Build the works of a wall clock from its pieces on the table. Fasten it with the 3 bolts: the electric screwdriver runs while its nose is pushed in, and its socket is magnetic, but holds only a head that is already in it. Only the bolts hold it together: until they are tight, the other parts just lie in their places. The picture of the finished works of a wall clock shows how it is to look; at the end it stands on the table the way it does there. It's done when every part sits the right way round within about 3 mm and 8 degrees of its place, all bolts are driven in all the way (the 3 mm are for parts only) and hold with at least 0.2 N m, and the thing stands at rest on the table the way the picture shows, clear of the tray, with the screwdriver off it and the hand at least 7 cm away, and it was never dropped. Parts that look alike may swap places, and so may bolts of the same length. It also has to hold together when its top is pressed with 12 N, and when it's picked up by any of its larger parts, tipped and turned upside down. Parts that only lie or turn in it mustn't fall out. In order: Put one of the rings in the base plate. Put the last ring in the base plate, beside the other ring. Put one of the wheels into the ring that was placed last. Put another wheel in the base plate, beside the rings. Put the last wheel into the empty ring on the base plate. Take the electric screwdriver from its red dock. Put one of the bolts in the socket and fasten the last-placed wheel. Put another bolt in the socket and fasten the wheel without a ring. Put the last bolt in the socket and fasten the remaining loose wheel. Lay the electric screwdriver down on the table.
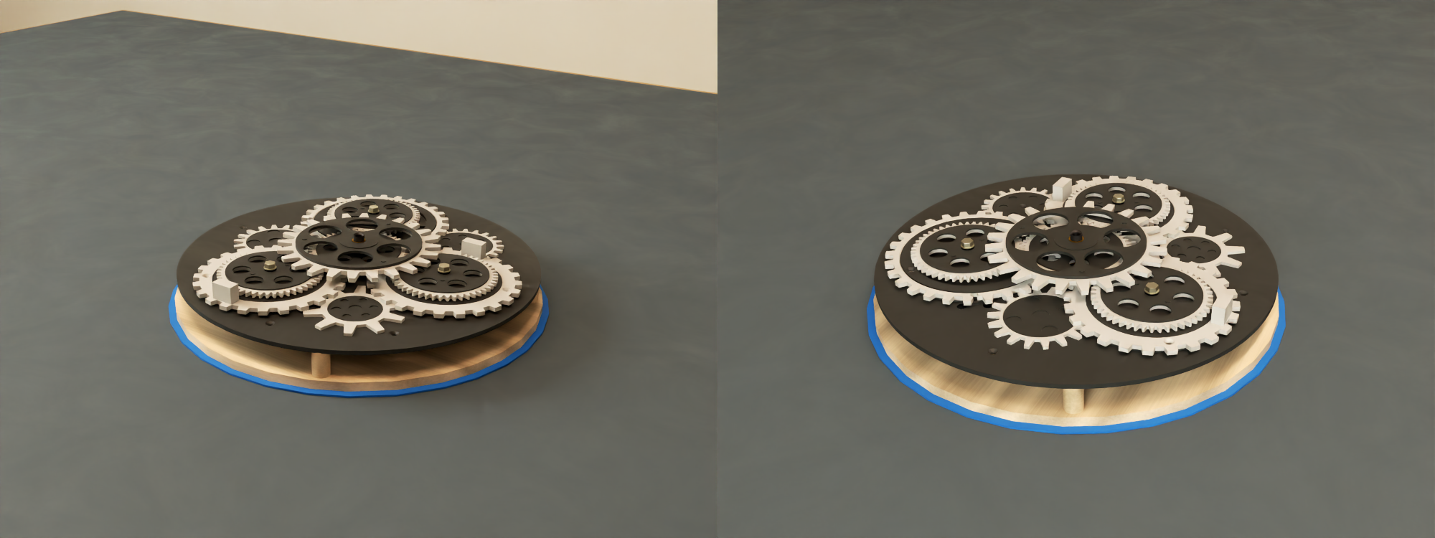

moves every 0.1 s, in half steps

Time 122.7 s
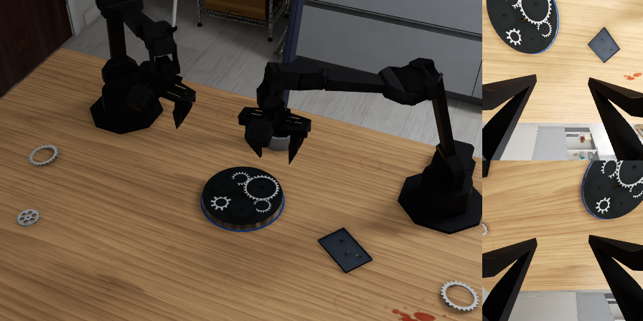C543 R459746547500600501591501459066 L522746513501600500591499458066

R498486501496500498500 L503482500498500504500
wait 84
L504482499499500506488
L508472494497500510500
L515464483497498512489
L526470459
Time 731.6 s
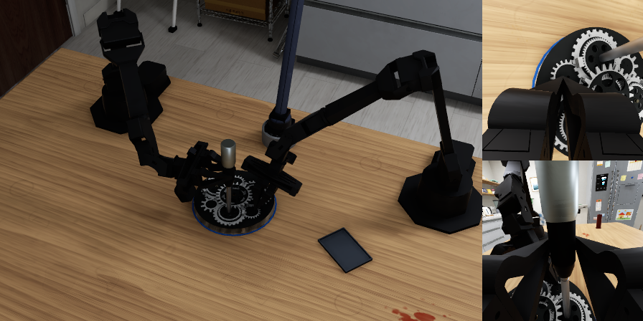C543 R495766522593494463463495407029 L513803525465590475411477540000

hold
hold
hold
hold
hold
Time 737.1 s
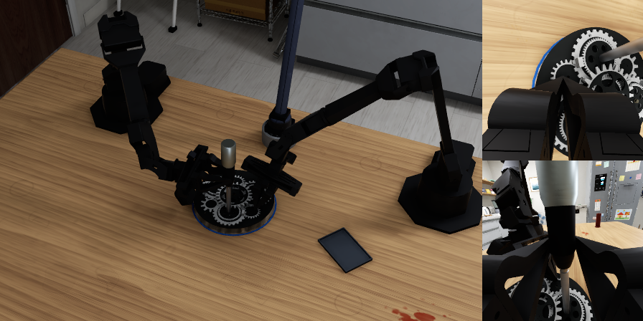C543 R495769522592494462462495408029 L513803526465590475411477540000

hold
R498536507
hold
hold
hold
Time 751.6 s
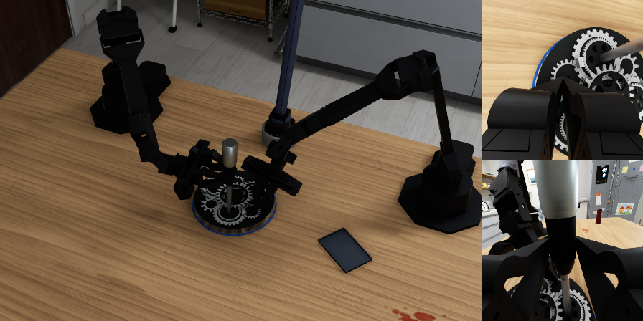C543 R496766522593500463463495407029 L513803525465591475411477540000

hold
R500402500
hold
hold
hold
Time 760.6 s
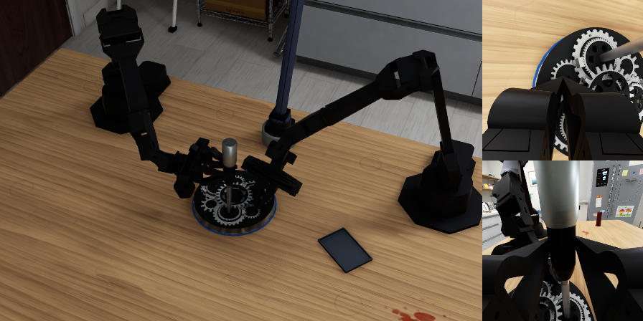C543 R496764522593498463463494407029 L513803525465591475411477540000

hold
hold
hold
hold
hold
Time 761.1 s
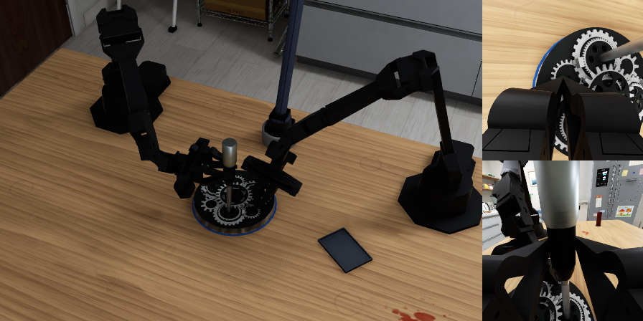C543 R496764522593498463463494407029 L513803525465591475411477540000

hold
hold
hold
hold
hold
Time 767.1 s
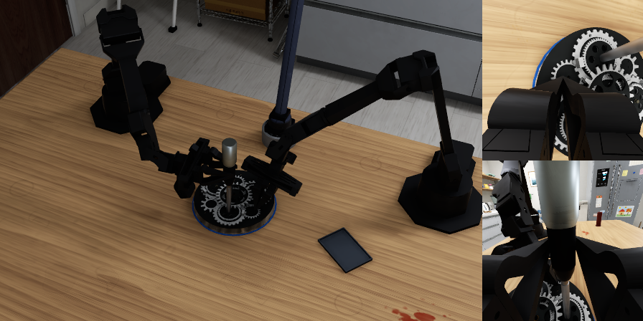C543 R496764522593498463463494407029 L513803525465590475411477540000

hold
hold
hold
hold
hold
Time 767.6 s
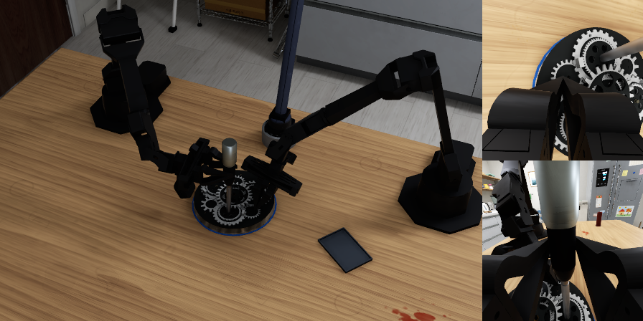C543 R496764522593498463463494407029 L513803525465590475411477540000

hold
hold
hold
hold
hold
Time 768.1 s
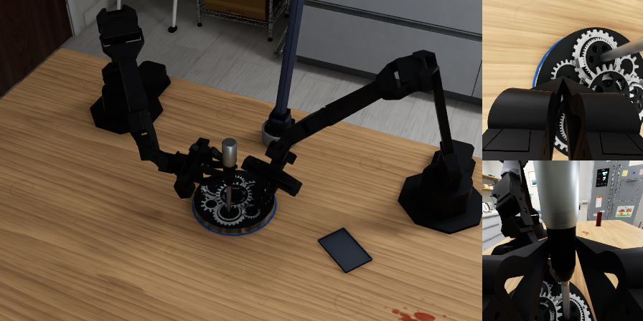C543 R496764522593498463463494407029 L513803525465590475411477540000

hold
hold
hold
hold
hold
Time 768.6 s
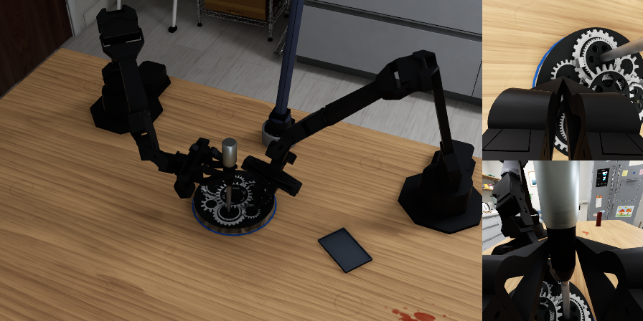C543 R496764522593498463463494407029 L513803525465590475411477540000

hold
hold
hold
hold
hold
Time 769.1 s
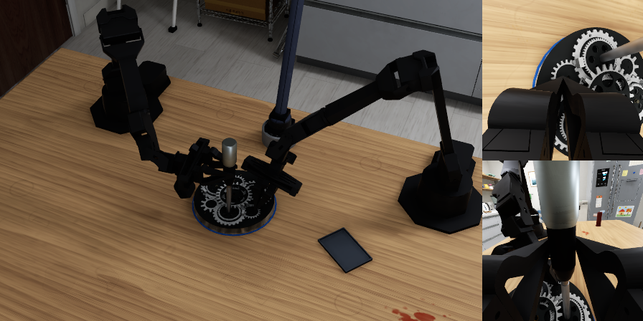C543 R496764522593498463463494407029 L513803525465590475411477540000

hold
hold
hold
hold
hold
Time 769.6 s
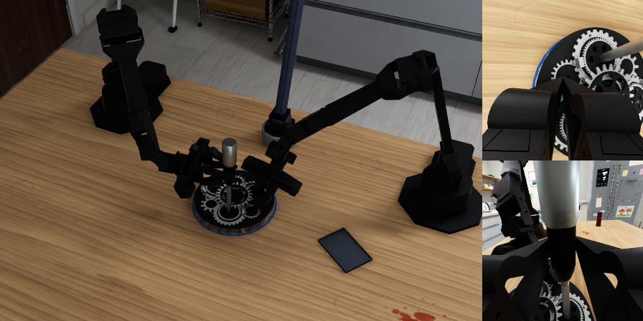C543 R496764522593498463463494407029 L513803525465590475411477540000

hold
hold
hold
hold
hold
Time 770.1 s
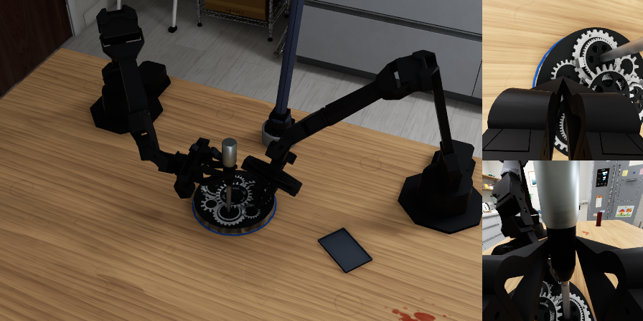C543 R496764522593498463463494407029 L513803525465590475411477540000

hold
hold
hold
hold
hold
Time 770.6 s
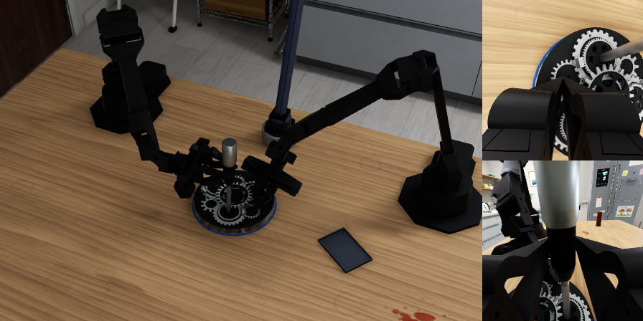C543 R496764522593498463463494407029 L513803525465590475411477540000

hold
R498488497499502498517
R499478498496502498500
R499470498
R500464500493500498500
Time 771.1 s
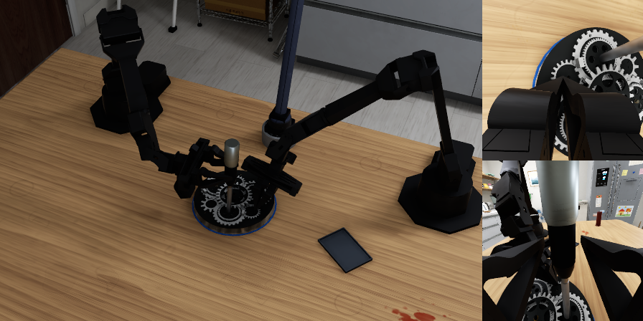C543 R496764522593499463463494407046 L513803525465590475411477540000

R501460502492500496500
R501460502
R500456500493500495500
R501450502
R501438502
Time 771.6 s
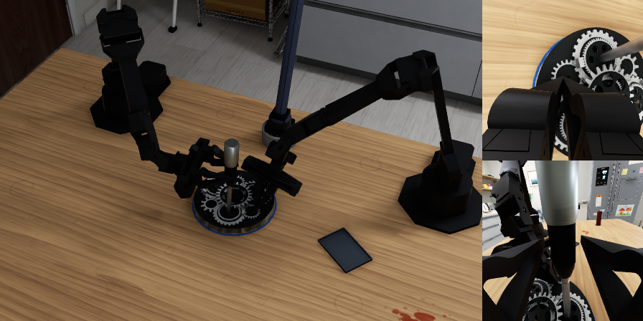C543 R496764522593499463463496407046 L513803525465590475411477540000

R501420502492500496500
R501404504
R502392506
R502390506
R504392505
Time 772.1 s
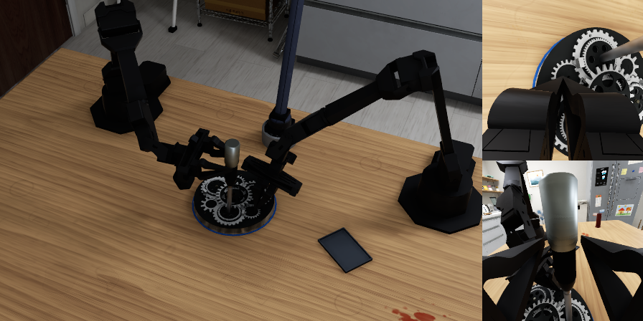C543 R496756522593499463463497407046 L513803525465591475411477540000

R504398505
R504408505
R502420506
hold
R499440506
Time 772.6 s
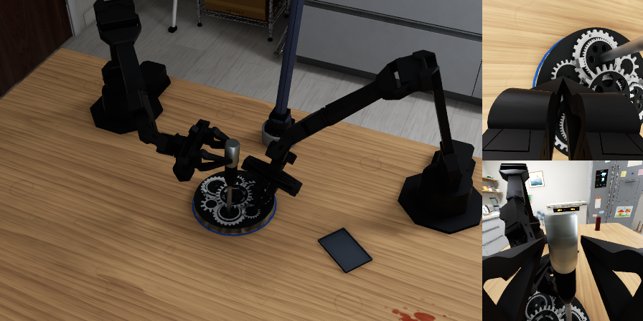C543 R496750522593499463463496407046 L513803525465591475411477540000

hold
hold
hold
hold
hold
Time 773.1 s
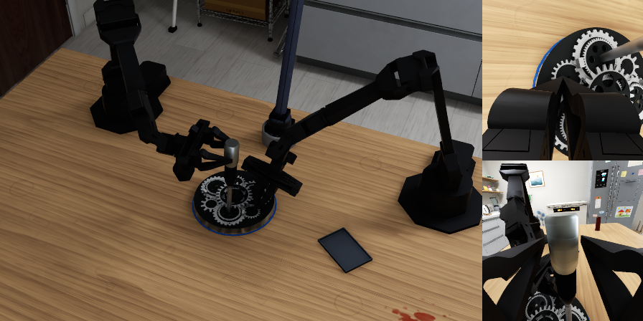C543 R496750522593499463463496407046 L513803525465591475411477540000

hold
hold
hold
hold
hold
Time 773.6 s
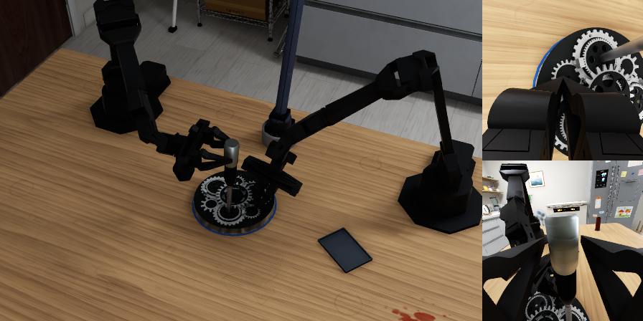C543 R496750522593499463463496407046 L513803525465591475411477540000

R499448506491500495500
hold
hold
hold
hold
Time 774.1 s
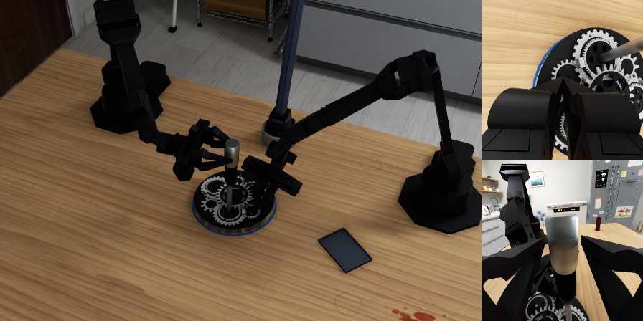C543 R496749522593499463463496407046 L513803525465591475411477540000

hold
hold
hold
hold
hold
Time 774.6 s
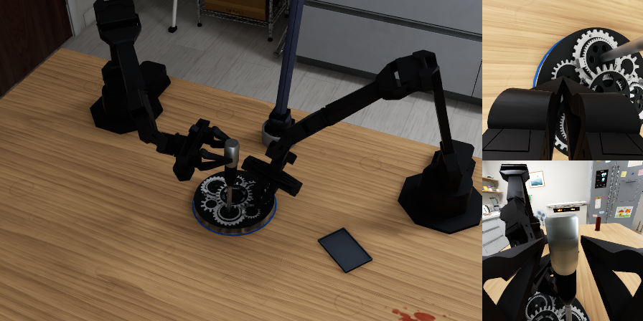C543 R496749522593499463463496407046 L513803525466591475411477540000

hold
hold
hold
hold
hold
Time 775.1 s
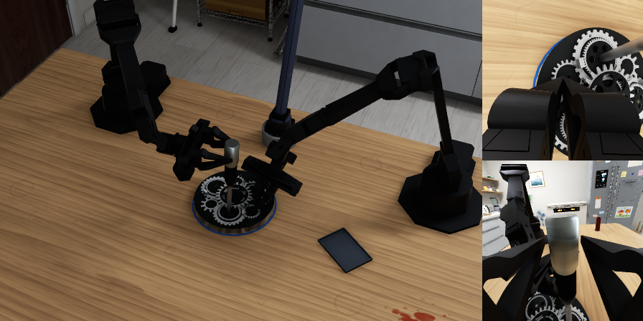C543 R496749522593499463463496407046 L513803525466591475411477540000

hold
hold
hold
hold
hold
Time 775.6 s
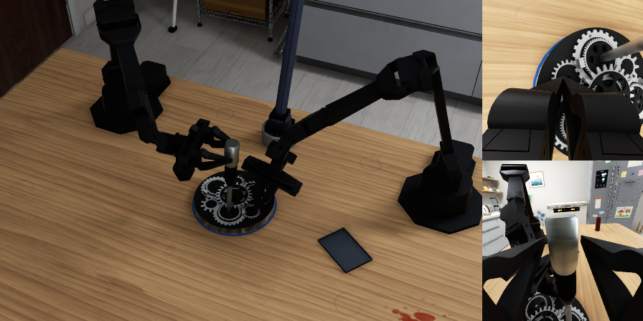C543 R496749522593499463463496407046 L513803525466591475411477540000

hold
hold
hold
hold
hold
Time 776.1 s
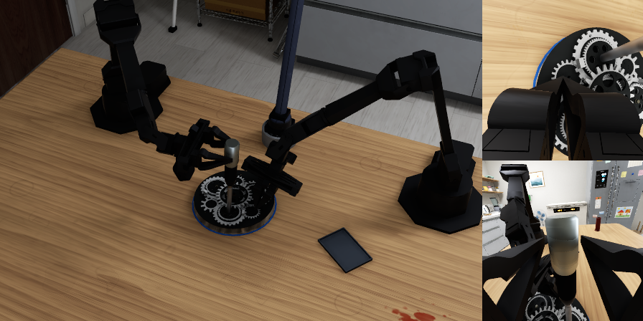C543 R496749522593499463463496407046 L513803525466591475411477540000

hold
hold
hold
hold
hold
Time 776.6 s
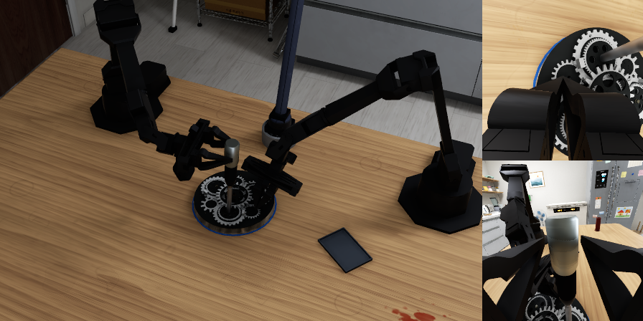C543 R497749522593499463463496407046 L513803525466591475411477540000

hold
hold
hold
R499450506
R500446503
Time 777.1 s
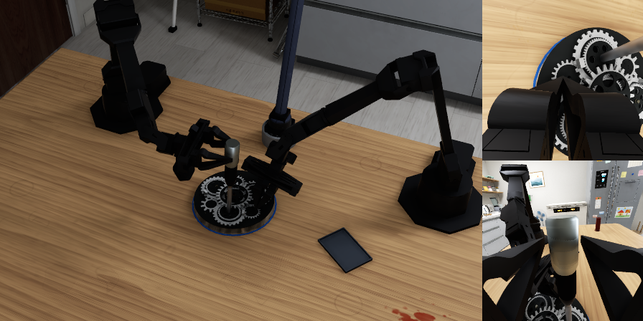C543 R497749522593499463463496407046 L513803525466591475411477540000

R502442503
R504436502
R504434502
R505432503
hold
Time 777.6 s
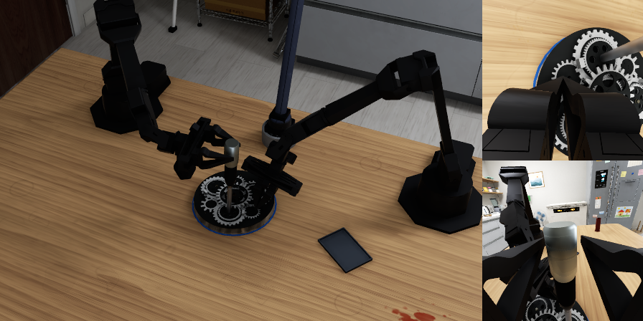C543 R497747521593499463463497407046 L513803525466591475411477540000

hold
hold
R499444506489500496474
hold
hold
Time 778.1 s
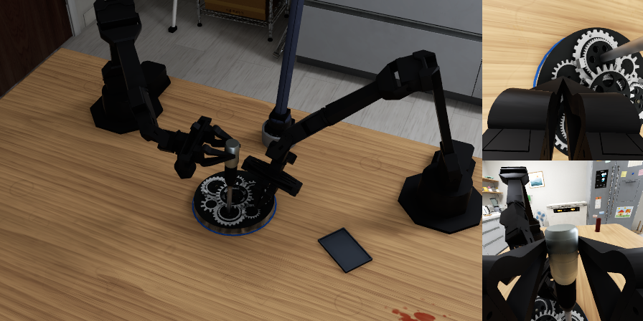C543 R498747521593499463463497407034 L513803525466591475411477540000

hold
hold
hold
hold
hold
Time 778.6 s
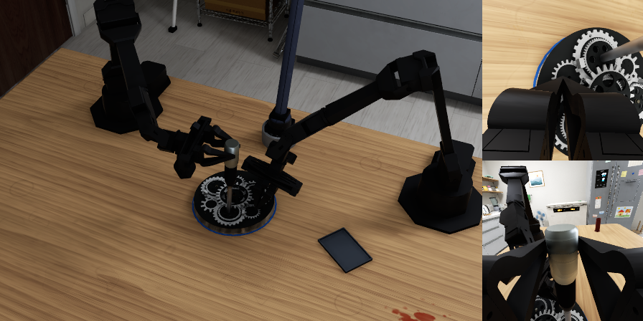C543 R497747521593500463463496407034 L513803525466591475411477540000

hold
hold
hold
hold
hold
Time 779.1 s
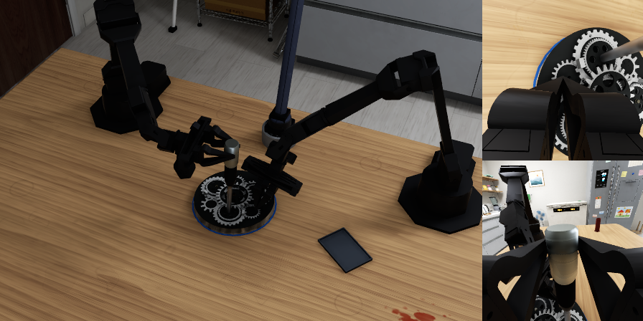C543 R497747521593500463463496407034 L513803525466591475411477540000

hold
hold
hold
hold
hold
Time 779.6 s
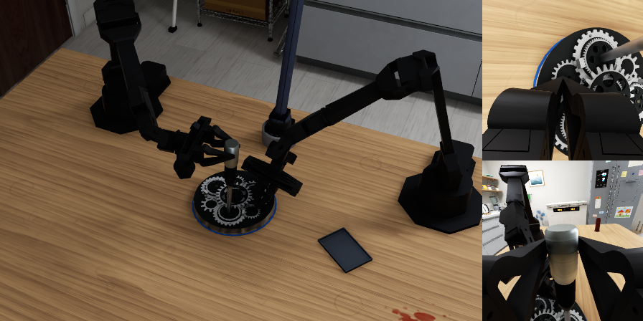C543 R497747521593500463463496407034 L513803525466591475411477540000

hold
hold
hold
hold
hold
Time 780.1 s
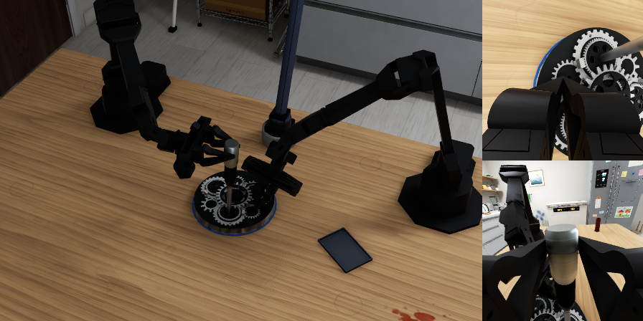C543 R497747521593500463463496407034 L513803525466591475411477540000

hold
hold
hold
hold
hold
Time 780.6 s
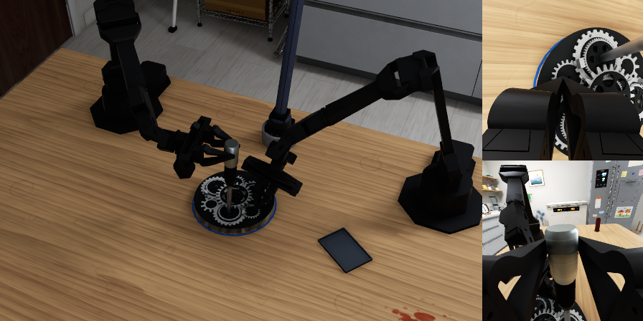C543 R497747521593500463463495407034 L513803525466591475411477540000

hold
hold
hold
hold
hold
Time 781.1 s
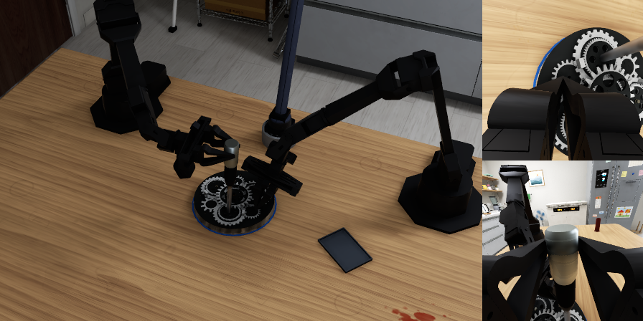C543 R497747521593500463463495407034 L513803525466591475411477540000

hold
hold
hold
hold
hold
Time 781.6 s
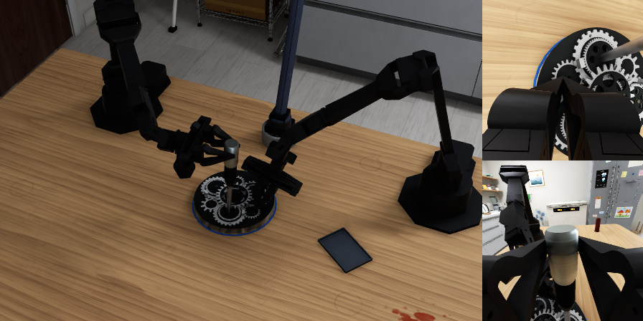C543 R497746521593500463463495407034 L513803525466591475411477540000

hold
hold
hold
hold
hold
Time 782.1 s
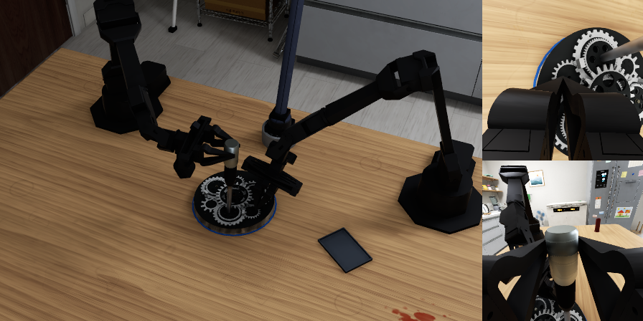C543 R497746521593500463463495407034 L513803525466591475411477540000

hold
hold
hold
hold
hold
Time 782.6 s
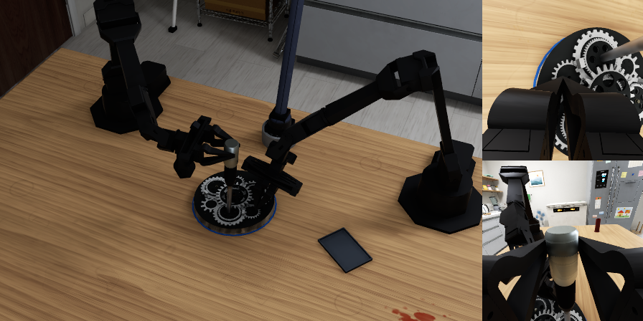C543 R497746521593500463463495407034 L514803525466591475411477540000

hold
hold
hold
hold
hold
